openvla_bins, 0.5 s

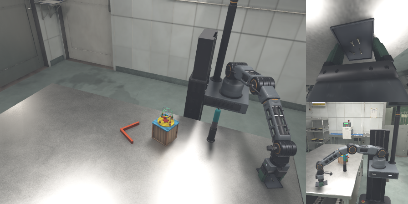R 567 362 1077, -5 84 54, 100 0 9, 78. Base. Camera 872, 5 -84 -54

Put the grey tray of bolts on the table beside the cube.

128 103 113 127 128 128 184 128 128 128
